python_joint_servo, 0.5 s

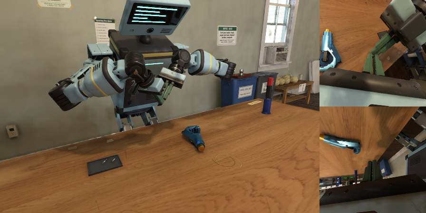R joints 98 38 -56 103 109 -89 127, 461 -96 942, -28 58 -76, -90 -43 0, 2. L joints 108 24 -74 121 -117 66 62, 450 -72 954, 30 -64 -71, -63 -69 35, 6. Torso joints 354. Base. Camera 1115 -438 1143, -85 44 -29, 47 88 -5
right.servo_j([1.709, 0.671, -0.980, 1.791, 1.910, -1.550, 2.218])
right.gripper.move(0.002)
left.servo_j([1.887, 0.414, -1.291, 2.108, -2.043, 1.154, 1.080])
left.gripper.move(0.006)
torso.move(0.354)
base.move(0.000, 0.000, 0.000)

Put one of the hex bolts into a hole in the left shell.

right.servo_j([1.709, 0.674, -0.979, 1.795, 1.909, -1.547, 2.226])
right.gripper.move(0.017)
left.gripper.move(0.000)
